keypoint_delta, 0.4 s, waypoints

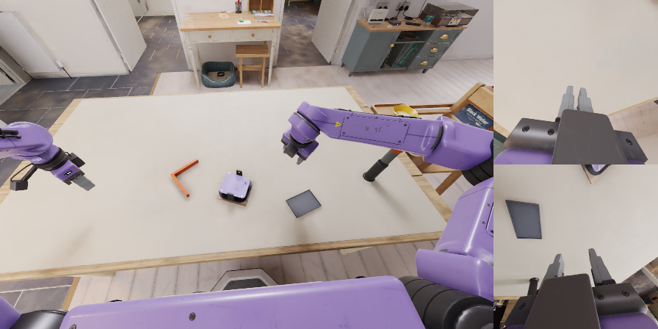R 162 475 391, 8 95 29, -70 -16 69, 49. L -540 525 303, 0 100 -1, 83 -1 -56, 12. Base. Camera 652, 0 80 59, 100 0 0

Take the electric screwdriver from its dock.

R620468517485506463502506493 L500500500 B500500500
